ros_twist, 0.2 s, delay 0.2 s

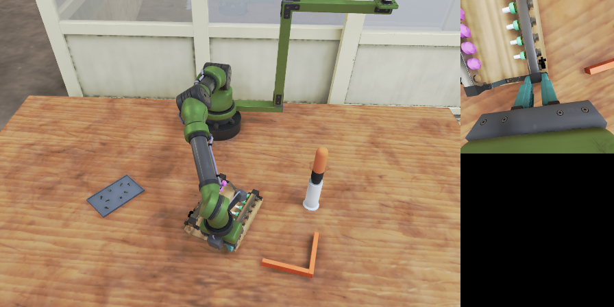R 535 64 33, -24 10 -97, 38 92 0, 19. Camera 1109 109 884, -74 -4 -68, -6 100 0

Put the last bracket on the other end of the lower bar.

twist: {linear: {x: -0.001, y: 0.000, z: -0.009}, angular: {x: 0.00, y: 0.00, z: 0.00}}
gripper: {position: 0.009}
